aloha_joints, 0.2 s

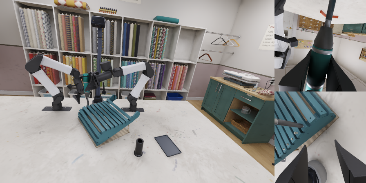R joints 115 -27 143 53 128 -66, 114 -95 102, 49 39 -78, 6 -91 -42, 62. L joints 78 -27 133 1 103 3, 171 -55 223, 41 -87 -27, 91 42 1, 37. Camera 990 135 556, -91 18 -37, 15 98 11
[1.362, -0.473, 2.313, 0.015, 1.790, 0.057, 0.50, 2.010, -0.471, 2.496, 0.931, 2.227, -1.144, 0.82]

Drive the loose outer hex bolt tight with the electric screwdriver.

[1.362, -0.472, 2.313, 0.015, 1.790, 0.057, 0.36, 2.010, -0.471, 2.496, 0.931, 2.227, -1.144, 0.82]
